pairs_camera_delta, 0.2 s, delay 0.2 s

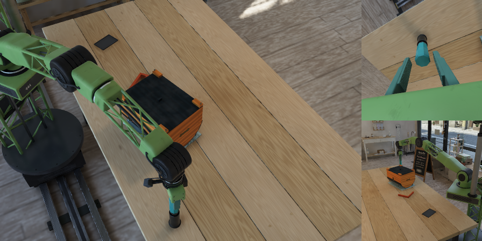R -24 274 1300, 1 63 77, -33 -73 60, 52. Base. Camera 1368, -1 -63 -77

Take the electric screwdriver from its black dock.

position x=-1 y=+21 z=+27 rotation rx=+0.0 ry=+0.1 rz=+0.0 | base forward=+0 left=+0 turn_left=+0.0
